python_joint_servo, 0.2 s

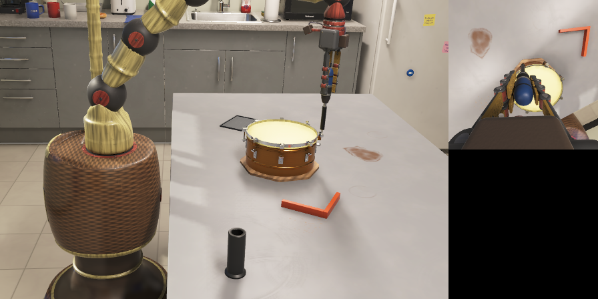R joints 11 32 5 59 0 85 24, 722 -135 276, 0 0 -100, -58 -82 0, 30. Torso joints 41. Base. Camera 264 -1623 694, 9 92 -39, 100 -8 3
arm.servo_j([0.193, 0.557, 0.086, 1.023, -0.006, 1.479, 0.425])
arm.gripper.move(0.030)
torso.move(0.041)
base.move(0.000, 0.000, 0.000)

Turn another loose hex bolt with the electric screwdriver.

arm.servo_j([0.192, 0.559, 0.081, 1.017, -0.006, 1.487, 0.425])
arm.gripper.move(0.001)
